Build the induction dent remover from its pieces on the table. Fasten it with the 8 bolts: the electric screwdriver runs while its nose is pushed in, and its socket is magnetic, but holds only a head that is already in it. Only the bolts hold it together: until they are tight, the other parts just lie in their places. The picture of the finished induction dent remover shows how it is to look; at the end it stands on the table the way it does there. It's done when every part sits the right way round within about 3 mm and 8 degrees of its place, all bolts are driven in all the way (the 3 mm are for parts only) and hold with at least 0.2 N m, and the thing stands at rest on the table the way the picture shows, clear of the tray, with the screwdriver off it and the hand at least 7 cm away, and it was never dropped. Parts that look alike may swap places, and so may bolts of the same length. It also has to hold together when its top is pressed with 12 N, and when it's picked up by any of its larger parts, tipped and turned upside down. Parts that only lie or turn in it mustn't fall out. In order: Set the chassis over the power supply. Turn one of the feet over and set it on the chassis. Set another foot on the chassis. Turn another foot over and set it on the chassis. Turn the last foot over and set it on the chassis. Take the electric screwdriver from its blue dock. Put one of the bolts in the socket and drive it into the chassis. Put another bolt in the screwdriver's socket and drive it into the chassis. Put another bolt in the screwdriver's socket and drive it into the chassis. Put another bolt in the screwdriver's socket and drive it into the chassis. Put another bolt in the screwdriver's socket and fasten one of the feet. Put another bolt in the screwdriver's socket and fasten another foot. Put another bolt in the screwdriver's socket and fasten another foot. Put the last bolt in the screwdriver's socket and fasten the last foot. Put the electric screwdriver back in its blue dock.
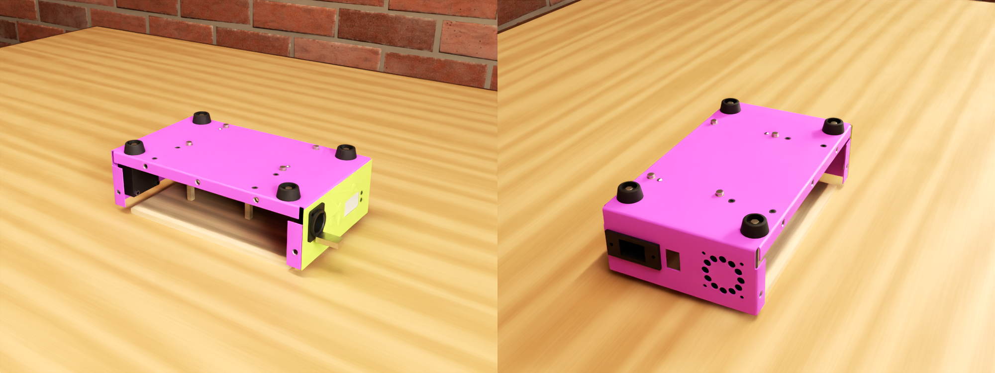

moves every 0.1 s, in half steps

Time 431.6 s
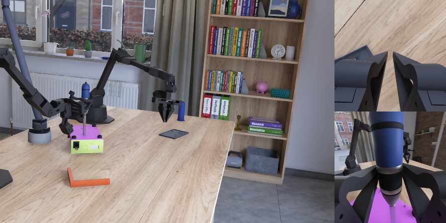C513 R424581642559494581581501441034 L507612694499599484410492457009

L604522610519526485500
L598520612519526487500
L589518608517524487500
L578518598516522490500
L558522582513518493500
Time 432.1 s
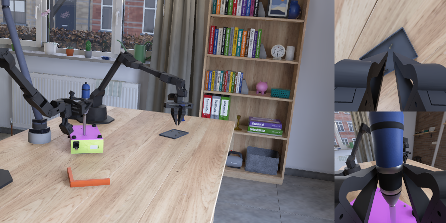C513 R424581642559494581581501441034 L522620715502600498404501473009

L543526566509514496500
L528526547505510497500
R499514502 L520526530503506495500
L511522518
L505518511
